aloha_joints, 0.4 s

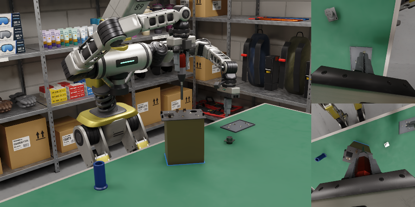R joints 122 -1 -89 78 -59 97 -94, 366 78 1115, 0 -1 -100, 9 100 -1, 33. L joints 51 88 -63 113 -91 75 -79, 352 390 850, 5 -11 -99, -97 23 -8, 2. Torso joints 366. Base. Camera 1397 -947 1420, -73 62 -30, 66 75 -4
[0.896, 1.534, -1.098, 1.978, -1.587, 1.302, -1.376, 0.02, 2.129, -0.011, -1.548, 1.355, -1.026, 1.701, -1.648, 0.30, 0.366, 0.000, 0.000, 0.000]

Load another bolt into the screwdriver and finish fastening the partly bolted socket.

[0.902, 1.489, -1.046, 2.021, -1.253, 1.244, -1.316, 0.00, 2.110, -0.113, -1.562, 1.360, -1.035, 1.628, -1.564, 0.21, 0.366, 0.000, 0.000, 0.000]
